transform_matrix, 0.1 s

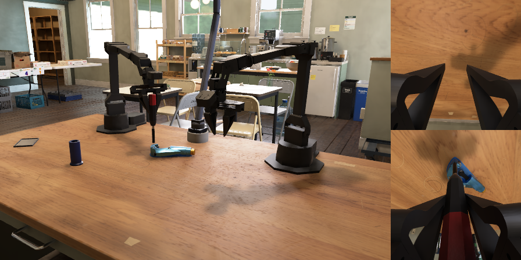R 245 -64 180, 17 34 -93, -89 45 0, 28. L 365 308 172, 1 -1 -100, 0 100 -1, 34. Camera 1244 776 450, -81 -52 -26, -54 84 0
right matrix: -0.421 -0.891 0.171 0.245 -0.825 0.454 0.336 -0.064 -0.377 0.000 -0.926 0.180; gripper: 0.028
left matrix: -1.000 0.002 0.009 0.365 0.002 1.000 -0.007 0.308 -0.009 -0.007 -1.000 0.172; gripper: 0.034

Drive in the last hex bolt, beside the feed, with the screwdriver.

right matrix: -0.418 -0.892 0.173 0.245 -0.824 0.452 0.341 -0.062 -0.382 0.000 -0.924 0.187; gripper: 0.018
left matrix: -1.000 0.002 0.008 0.365 0.002 1.000 -0.007 0.308 -0.008 -0.007 -1.000 0.172
